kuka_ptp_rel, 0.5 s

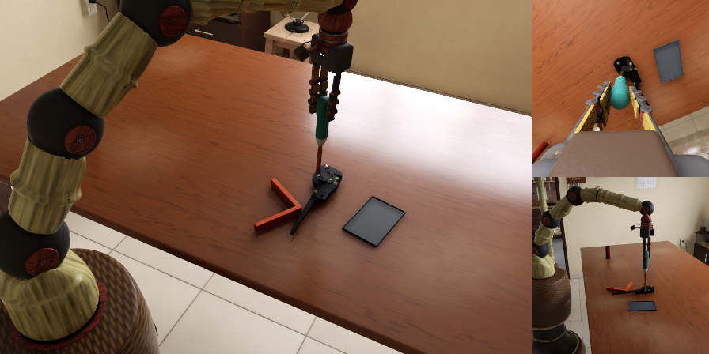R joints -6 30 12 63 2 75 5, 735 84 233, -1 3 -100, 0 -100 -3, 36. Torso joints 80. Base. Camera 56 -720 901, 41 64 -65, 84 -54 0

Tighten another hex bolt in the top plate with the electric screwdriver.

GRIP(20.5)
